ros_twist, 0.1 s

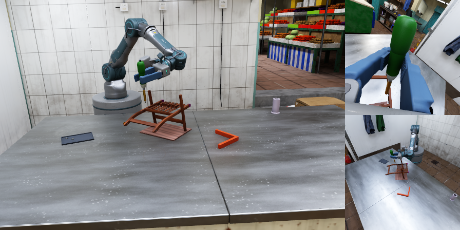R 655 214 290, 54 -81 -23, -80 -58 14, 25. Base. Camera 1924 324 534, -95 3 -32, 5 100 -3

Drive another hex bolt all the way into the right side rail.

twist: {linear: {x: -0.045, y: 0.090, z: -0.015}, angular: {x: -0.09, y: -0.43, z: 0.31}}
gripper: {position: 0.000}
cmd_vel: {linear: {x: 0.000, y: 0.000}, angular: {z: 0.00}}
